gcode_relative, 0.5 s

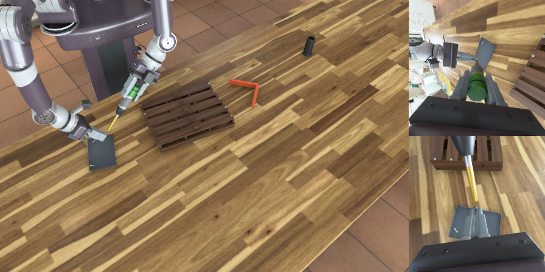R 370 -221 87, 11 60 -80, 99 3 15, 2. L 354 -84 207, 7 -70 -71, 10 71 -70, 33. Base. Camera 1205 -315 1022, -54 34 -77, 52 85 1

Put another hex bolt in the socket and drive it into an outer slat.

T1 G91 G1 X-0.2 Y0.9 Z1.0 A1.2 B0.5 C-1.1 S0.0
T2 G91 G1 X0.0 Y0.0 Z0.0 A0.0 B0.0 C0.0 S0.0
